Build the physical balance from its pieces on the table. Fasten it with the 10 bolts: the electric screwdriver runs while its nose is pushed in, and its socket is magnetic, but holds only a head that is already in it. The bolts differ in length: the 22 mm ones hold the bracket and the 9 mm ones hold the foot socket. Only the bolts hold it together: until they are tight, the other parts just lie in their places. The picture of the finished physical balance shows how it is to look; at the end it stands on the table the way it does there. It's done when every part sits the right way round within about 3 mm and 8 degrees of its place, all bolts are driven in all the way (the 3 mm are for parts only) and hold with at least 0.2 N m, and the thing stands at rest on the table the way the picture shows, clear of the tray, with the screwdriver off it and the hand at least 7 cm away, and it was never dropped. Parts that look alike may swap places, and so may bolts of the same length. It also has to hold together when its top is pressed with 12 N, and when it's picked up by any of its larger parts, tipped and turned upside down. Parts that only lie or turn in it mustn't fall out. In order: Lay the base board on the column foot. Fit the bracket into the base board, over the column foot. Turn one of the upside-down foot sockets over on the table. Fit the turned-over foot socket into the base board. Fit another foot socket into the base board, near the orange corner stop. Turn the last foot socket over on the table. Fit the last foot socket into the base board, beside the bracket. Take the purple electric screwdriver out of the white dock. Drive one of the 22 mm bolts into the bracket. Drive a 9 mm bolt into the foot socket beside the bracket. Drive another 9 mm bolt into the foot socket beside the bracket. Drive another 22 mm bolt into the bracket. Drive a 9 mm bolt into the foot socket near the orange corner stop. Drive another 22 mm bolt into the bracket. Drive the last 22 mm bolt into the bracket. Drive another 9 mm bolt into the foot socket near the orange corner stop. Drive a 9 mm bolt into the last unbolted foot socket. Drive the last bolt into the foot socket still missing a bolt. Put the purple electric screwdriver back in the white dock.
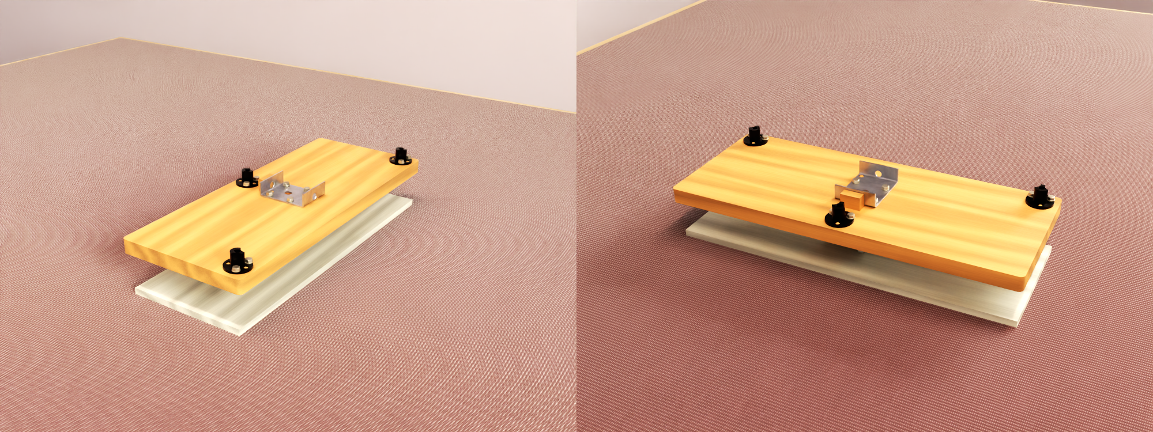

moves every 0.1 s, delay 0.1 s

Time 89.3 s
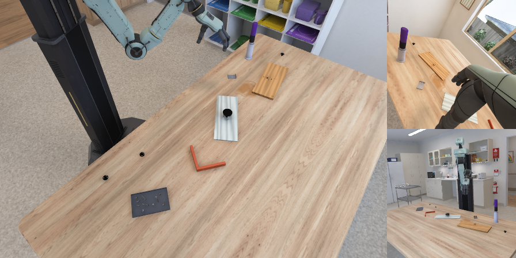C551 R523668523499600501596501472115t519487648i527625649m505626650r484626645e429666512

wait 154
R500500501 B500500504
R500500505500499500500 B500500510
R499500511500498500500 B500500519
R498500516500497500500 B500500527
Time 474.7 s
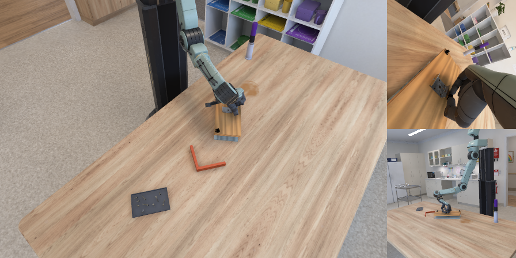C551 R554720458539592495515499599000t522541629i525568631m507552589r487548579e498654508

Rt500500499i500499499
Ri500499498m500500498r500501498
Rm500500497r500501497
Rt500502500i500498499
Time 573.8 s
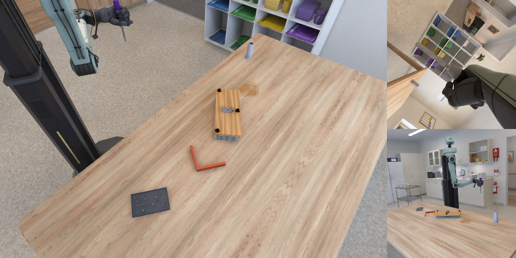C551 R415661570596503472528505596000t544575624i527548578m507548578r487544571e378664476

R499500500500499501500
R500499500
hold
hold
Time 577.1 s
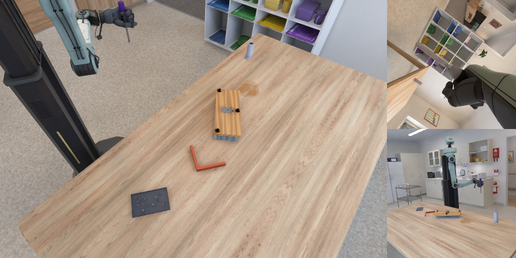C551 R426665566594508466534502594000t544575624i527548578m507548578r487544571e379664474

R541510484506509504500
R543511481506509504500
R543510478506509504500r499508494
R542509476506509504500i500508491
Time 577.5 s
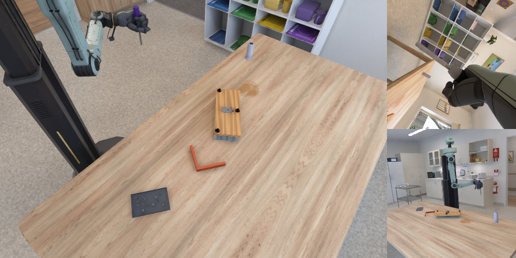C551 R444670558587516453548497588000t544575624i527548578m507548578r487544571e380664472

R541509476506509504500
R541509476506509504500
R540509474506508504500
R539508472506508504500
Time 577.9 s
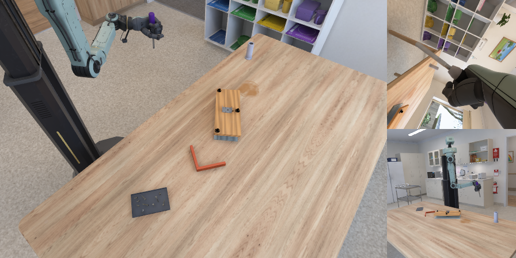C551 R462674547578525443560493579000t544575624i526548578m507548578r487544572e381665471

R539507470506509504500i501508491
R539507469506509504500
R537507467506508504500
R535507466506508503500
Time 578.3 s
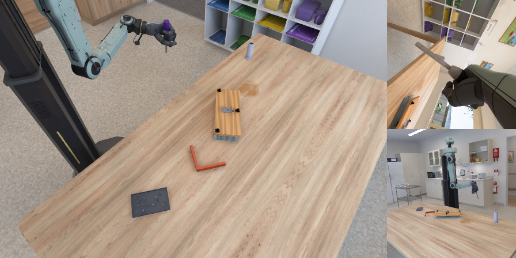C551 R479678533568534435571491569000t544575624i527548578m507548578r487544571e382665471

R533507465506508503500
R532506465506508503500i502508491
R531506463506509503500
R530505462506509504500i501507492
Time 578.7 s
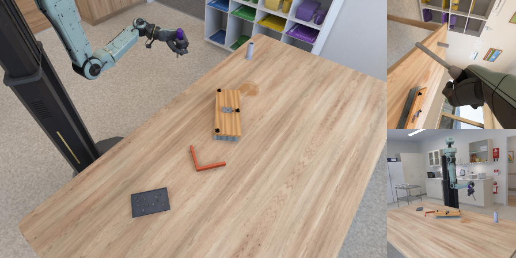C551 R493682517556543429581489558000t544575624i527548578m507548578r487544571e383664472

R528504460506508504500
R525503459506508503500
R523503457505508503500
R521503456505508503500
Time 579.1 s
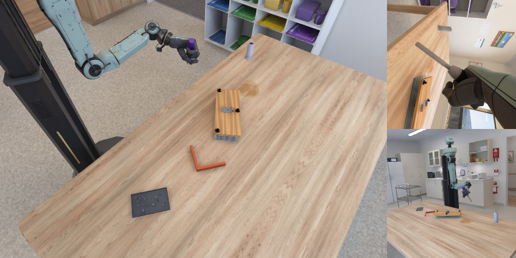C551 R504685499544551426588490546000t544575624i527548578m507548578r487544571e386664472

R519503455506508503500r499508494
R518503454506508503500
R518502454505508503500
R517502454505508503500
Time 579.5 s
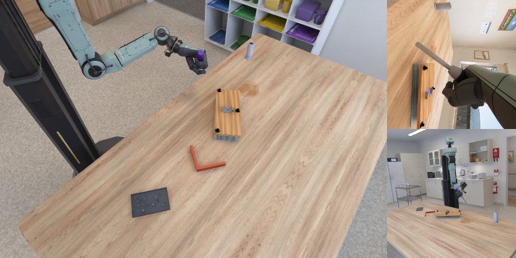C551 R512687479532559426594492534000t544575624i527548578m507548578r487544571e389664472

R516502453505508503500
R514501452505508502500
R511500452505508502500
R508501452505508503500
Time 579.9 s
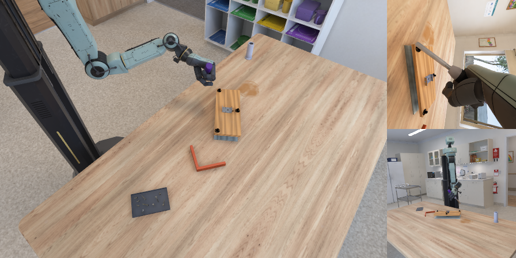C551 R518688458520565427598494521000t544575624i527549578m507548578r487544571e395663471

R507500452505508503500
R506499451505508503500
R505499450505508503500
R502499450505508502500
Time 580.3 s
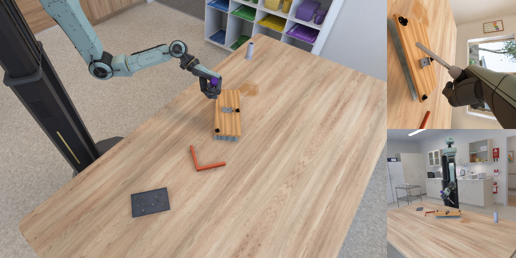C551 R521689436507571430600498508000t544575624i527549578m507548578r487544571e402662468

R500497450505508502500
R497497451505508503500
R496497451504507503500
R494498451504507502500
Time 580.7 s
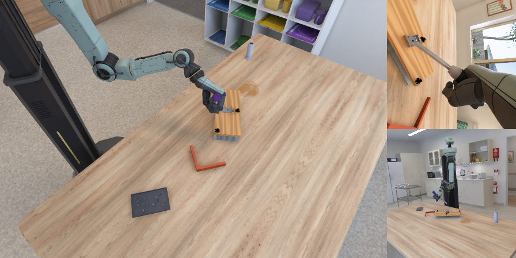C551 R520689414496576435600502497000t544575624i527549578m507548578r487545571e409660463

R492497452504508502500
R490496452504508503500
R488496453505507503500
R486496453505507502500
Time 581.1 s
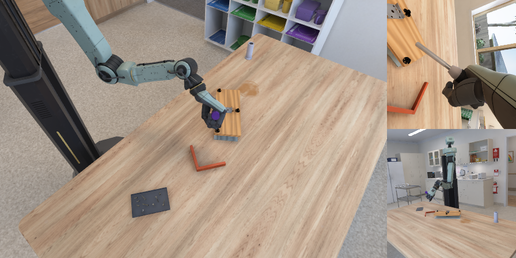C551 R515688393486579441599507486000t544575624i527549578m507548578r487545571e414658456

R485496453504507502500
R483495453504507502500
R480494455504507502500
R478494456504507502500
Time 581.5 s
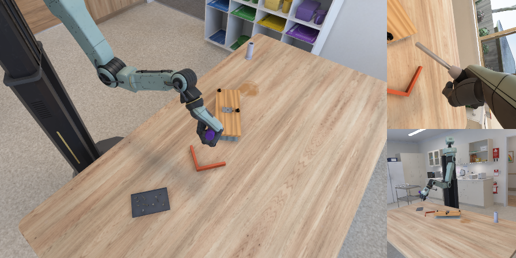C551 R508687372477582448596512476000t544575624i527549578m507548578r487545571e418655447

R478494458504507503500
R478495459504507503500
R476495459504507502500
R473494459504507502500
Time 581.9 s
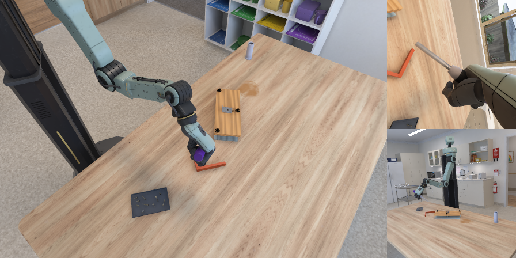C551 R497685354468584456592518466000t544575624i527549578m507548578r487545571e421651436

R471493460503507502500
R470493461503507502500
R470492462504507502500r499508493
R469492464504506502500m501508494
